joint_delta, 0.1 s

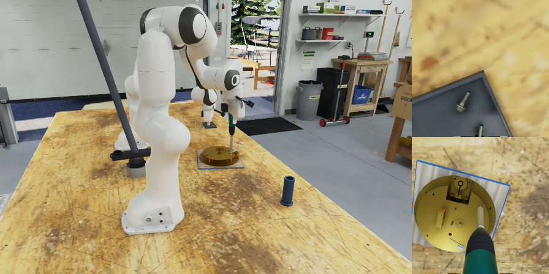R joints 20 0 19 135 -2 44 40, 456 -44 232, 3 0 -100, 0 -100 0, 30. L joints -7 26 -8 137 12 17 -54, 529 501 32, 0 0 -100, -47 -88 0, 11. Camera -75 -1236 654, 29 88 -37, 95 -32 0

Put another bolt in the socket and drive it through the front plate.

R499504499506498490500471 L500510501497507493510500
